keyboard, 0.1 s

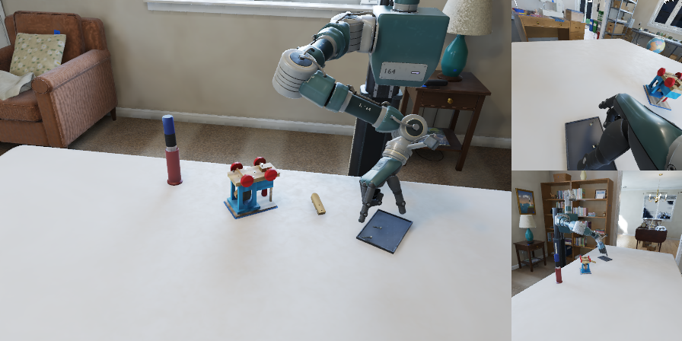R 321 598 803, 12 91 -39, -95 -1 -32, 71, tips 15 -12 123, 16 105 124, 7 43 74, -10 40 66, -21 39 60. Base. Camera 662, 1 51 86, 100 -1 0

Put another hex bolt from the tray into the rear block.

> a2 r1 w1 B -1 -1 0.0
